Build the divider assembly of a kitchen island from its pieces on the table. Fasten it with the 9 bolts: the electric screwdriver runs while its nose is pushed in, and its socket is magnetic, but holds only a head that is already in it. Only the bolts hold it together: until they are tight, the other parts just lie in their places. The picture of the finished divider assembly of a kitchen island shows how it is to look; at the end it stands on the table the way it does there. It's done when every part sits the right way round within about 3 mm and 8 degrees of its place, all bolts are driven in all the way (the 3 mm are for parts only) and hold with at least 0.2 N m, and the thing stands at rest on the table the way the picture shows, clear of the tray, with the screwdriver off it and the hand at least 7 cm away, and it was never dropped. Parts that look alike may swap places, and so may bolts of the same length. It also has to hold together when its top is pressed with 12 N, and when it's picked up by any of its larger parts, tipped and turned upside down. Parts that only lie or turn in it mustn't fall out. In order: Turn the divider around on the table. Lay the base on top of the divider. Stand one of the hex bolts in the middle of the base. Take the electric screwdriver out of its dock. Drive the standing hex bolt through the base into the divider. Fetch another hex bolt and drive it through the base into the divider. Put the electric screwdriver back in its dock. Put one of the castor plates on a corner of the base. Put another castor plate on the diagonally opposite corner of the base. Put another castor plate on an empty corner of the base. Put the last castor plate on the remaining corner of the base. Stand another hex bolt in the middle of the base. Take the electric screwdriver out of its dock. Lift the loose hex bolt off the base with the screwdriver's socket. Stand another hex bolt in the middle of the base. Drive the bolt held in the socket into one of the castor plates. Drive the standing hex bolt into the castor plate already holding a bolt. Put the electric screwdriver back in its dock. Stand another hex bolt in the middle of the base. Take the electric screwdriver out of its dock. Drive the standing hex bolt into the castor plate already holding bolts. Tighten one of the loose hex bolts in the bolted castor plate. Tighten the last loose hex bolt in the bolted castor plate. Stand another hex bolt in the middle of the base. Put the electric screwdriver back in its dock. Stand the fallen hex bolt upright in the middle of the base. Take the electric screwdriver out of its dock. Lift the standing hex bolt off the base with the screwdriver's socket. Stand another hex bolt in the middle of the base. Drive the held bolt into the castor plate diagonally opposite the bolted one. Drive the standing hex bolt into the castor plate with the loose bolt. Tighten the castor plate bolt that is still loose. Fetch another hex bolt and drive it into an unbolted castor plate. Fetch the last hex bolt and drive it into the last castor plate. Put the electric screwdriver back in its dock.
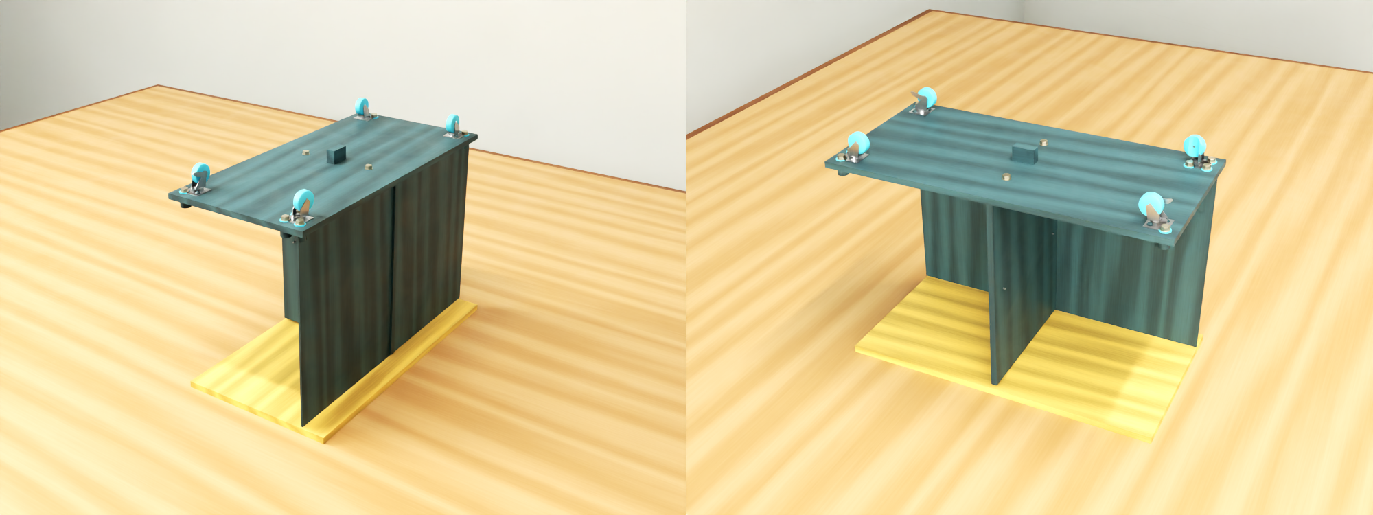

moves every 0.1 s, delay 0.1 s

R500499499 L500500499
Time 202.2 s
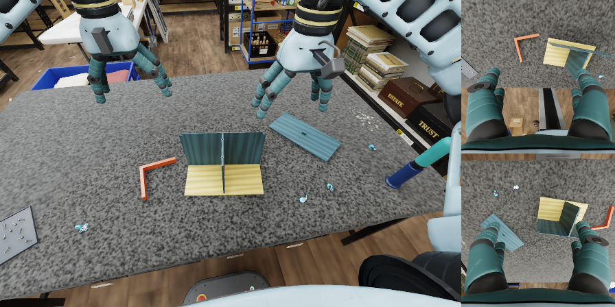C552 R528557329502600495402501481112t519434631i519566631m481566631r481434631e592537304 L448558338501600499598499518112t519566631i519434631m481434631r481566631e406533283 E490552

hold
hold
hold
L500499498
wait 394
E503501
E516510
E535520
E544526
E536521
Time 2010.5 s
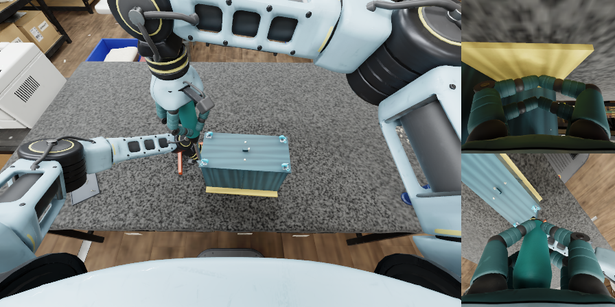C558 R475575317505600500429504429005t522489628i519511629m481504626r481492627e551530304 L496666336568574496506500600000t519506608i519495607m481494608r481506608e413579293 E500558

R502510499
R502507499
R502503499
hold
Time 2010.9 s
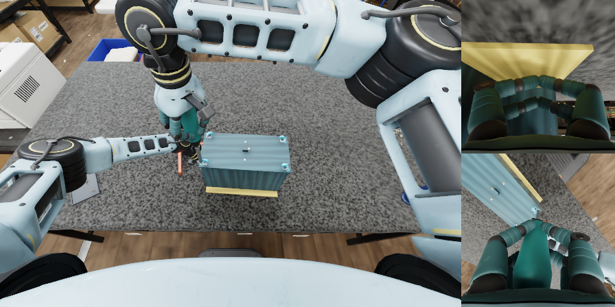C558 R475579317505600500429504429005t522489628i519511629m481504626r481492627e551532304 L496666336568574496506500600000t519506608i519495607m481494608r481506608e413579293 E500558

hold
hold
hold
hold
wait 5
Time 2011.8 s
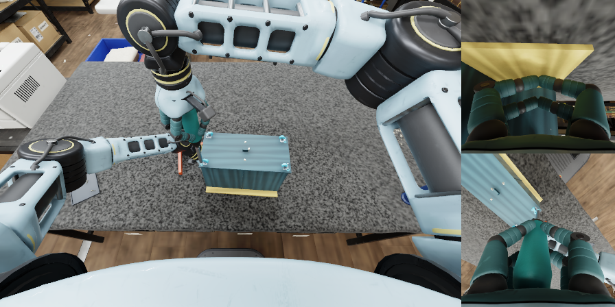C558 R476579317505600500429504429005t522489628i519511629m481504626r481492627e552532304 L496666336568574496506500600000t519506608i519495607m481494608r481506608e413579293 E500558

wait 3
R501499499
hold
R501500499
R501500499
R501500499
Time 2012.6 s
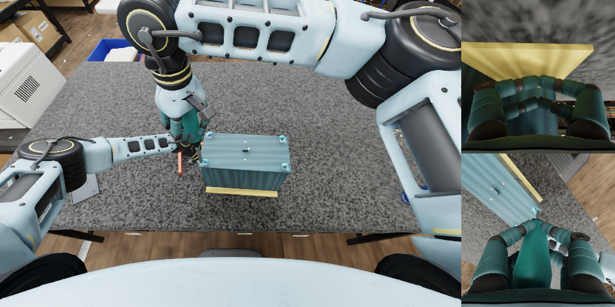C558 R476580317505600500429504429005t522489628i519511629m481504626r481492627e551532304 L496666336568574496506500600000t519506608i519495607m481494608r481506608e413579293 E500558

hold
hold
hold
hold
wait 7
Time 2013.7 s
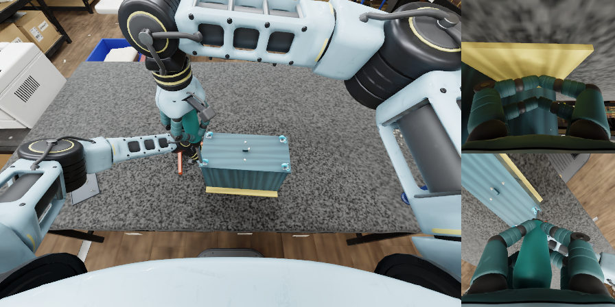C558 R476580317505600500429504429005t522489628i519511629m481504626r481492627e551532304 L496666336568574496506500600000t519506608i519495607m481494608r481506608e413579293 E500558

hold
hold
hold
hold
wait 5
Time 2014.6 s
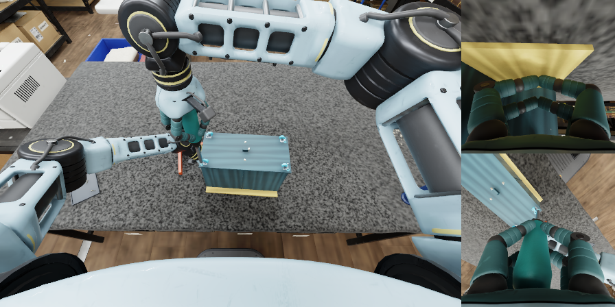C558 R476580317505600500429504429005t522489628i519511629m481504626r481492627e551532304 L496666336568574496506500600000t519506608i519495607m481494608r481506608e413579293 E500558

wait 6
R500499499
hold
hold
hold
hold
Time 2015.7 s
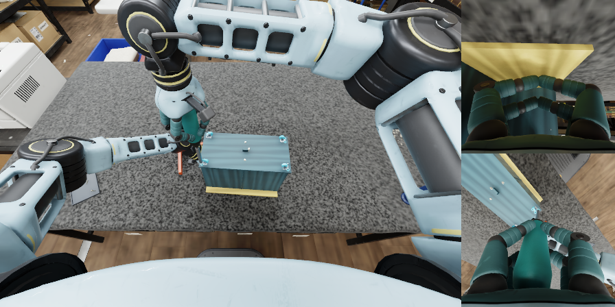C558 R475580317505600500429504429005t522489628i519511629m481504626r481492627e551532304 L496666336568574496506500600000t519506608i519495607m481494608r481506608e413579293 E500558

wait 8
R501499498
R501500498
hold
R501500499
R501500499
hold
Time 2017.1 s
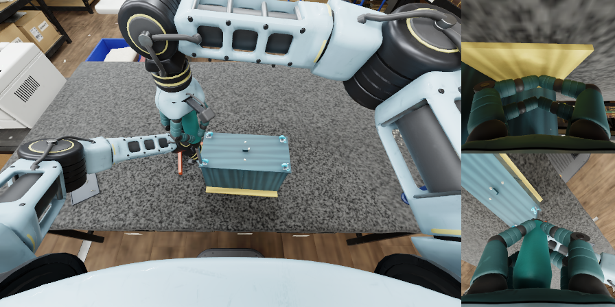C558 R475581317505600500429504429005t522489628i519511629m481504626r481492627e551533304 L496666336568574496506500600000t519506608i519495607m481494608r481506608e413579293 E500558

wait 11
R501499498
R502500498
hold
hold
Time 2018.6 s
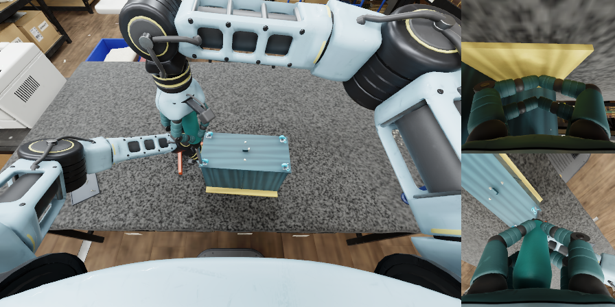C558 R475581317505600500429504429005t522489628i519511629m481504626r481492627e551533304 L496666336568574496506500600000t519506608i519495607m481494608r481506608e413579293 E500558

hold
R501498499
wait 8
R501499498
R502500498
hold
R502500498
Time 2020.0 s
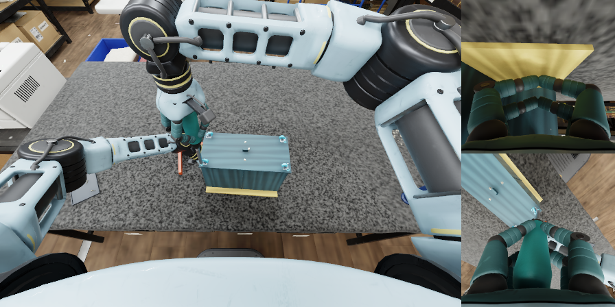C558 R475581317505600500429504429005t522489628i519511629m481504626r481492627e551533304 L496666336568574496506500600000t519506608i519495607m481494608r481506608e413579293 E500558

hold
R501499499
hold
hold
hold
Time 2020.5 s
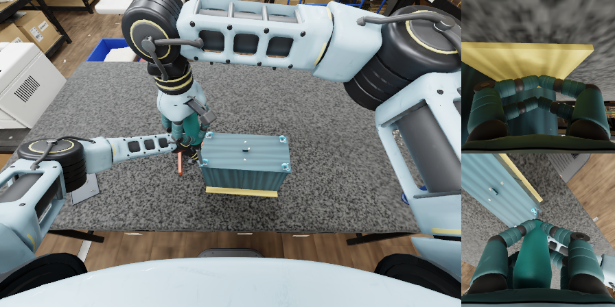C558 R476582317505600500429504429005t522489628i519511629m481504626r481492627e552533304 L496666336568574496506500600000t519506608i519495607m481494608r481506608e413579293 E500558

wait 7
R501499498
R501500498
hold
R501500498
hold
hold
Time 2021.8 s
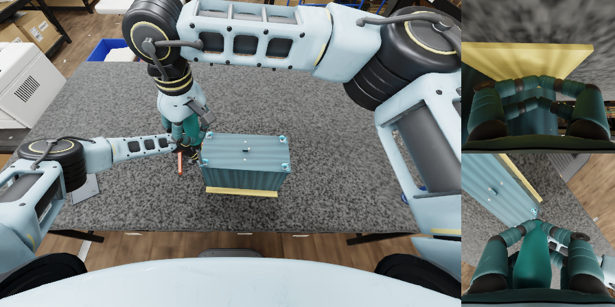C558 R475582317505600500429504429005t522489628i519511629m481504626r481492627e552533304 L496666336568574496506500600000t519506608i519495607m481494608r481506608e413579293 E500558

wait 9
R502499499
R502500499
hold
R501500499
hold
hold
hold
hold
hold
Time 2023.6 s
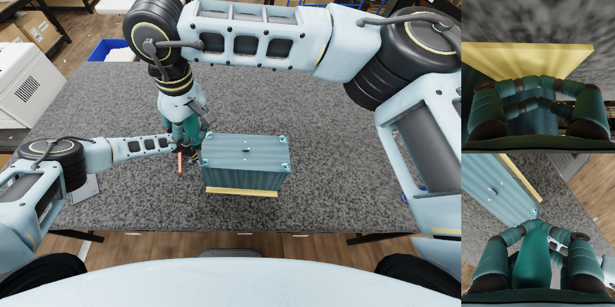C558 R476582317505600500429504429005t522489628i519511629m481504626r481492627e552533305 L496666336568574496506500600000t519506608i519495607m481494608r481506608e413579293 E500558

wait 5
L500501499
L500503499
L501505499
L501506499
L501507499
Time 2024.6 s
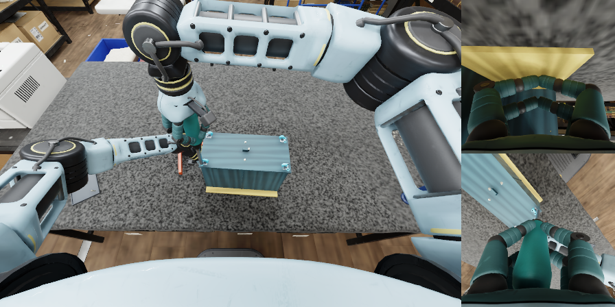C558 R476582317505600500429504429005t522489628i519511629m481504626r481492627e552533305 L496667336568573496506500600000t519506608i519495607m481494608r481506608e414580293 E500558

L500507499
L500509498
L500508498
R501500501 L499506498500500500500
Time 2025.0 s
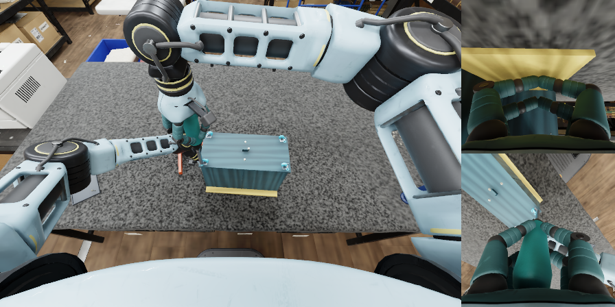C558 R475583317505600500429504429005t522489628i519511629m481504626r481492627e551534305 L496668337567574496506499600000t519506606i519495606m481494608r481506608e414581293 E500558

hold
L499505498
hold
hold
hold
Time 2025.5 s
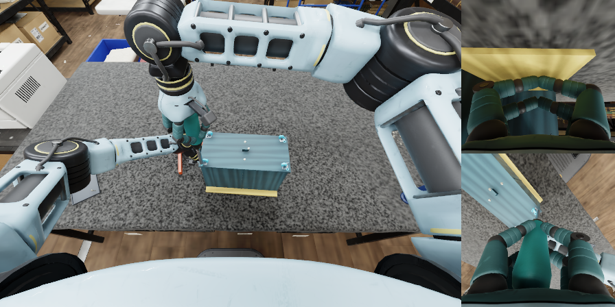C558 R476582317505600500429504429005t522489628i519511629m481504626r481492627e551534305 L496667337567574497506499600000t519506606i519495606m481494608r481506608e414580294 E500558

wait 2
Le499509495
hold
R500501500
R500503500
R501505499 L499504498
